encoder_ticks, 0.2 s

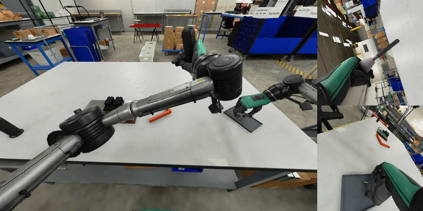R joints 77 58 -59 55 114 -89 -92, 564 -402 15, 0 4 -100, 9 100 4, 4, tips 17 33 106, 18 61 108, 7 44 73, -10 40 66, -21 39 59. L joints 83 -1 -66 99 -18 -103 -6, 583 -51 281, 66 69 -29, -75 64 -18, 0, tips 15 -62 116, 21 -47 118, 4 -29 113, -9 -36 73, -23 -36 70. Torso joints 150. Base. Head 2 29. Camera 201 2 431, 72 2 -69, 3 -100 -1
2921,2704,1381,2679,3341,1036,1000,4,17,33,106,18,61,108,7,44,73,-10,40,66,-21,39,59,2992,2032,1292,3178,1843,874,1977,0,15,-62,116,21,-47,118,4,-29,113,-9,-36,73,-23,-36,70,150,0,0,2048,2065,2377

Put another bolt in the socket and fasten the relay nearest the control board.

2932,2664,1377,2616,3332,984,917,4,17,33,106,18,61,108,7,44,75,-10,40,66,-21,39,60,2992,2031,1296,3178,1845,873,1977,1,27,-75,107,19,-36,112,3,-28,112,-9,-39,65,-21,-39,59,150,0,0,2048,2066,2377
